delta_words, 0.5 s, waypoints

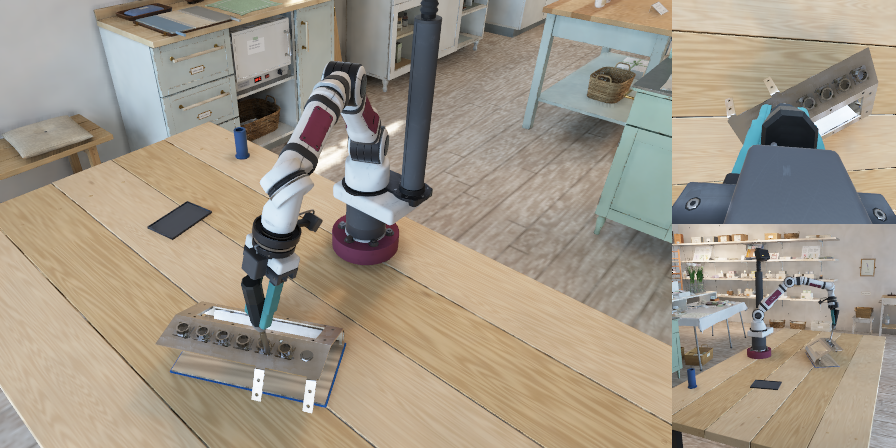R -125 613 598, -24 97 -4, -68 -14 72, 28. Camera 850, 0 59 81, 100 0 0

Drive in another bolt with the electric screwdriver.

R right 1 down 2 near 2 close 28
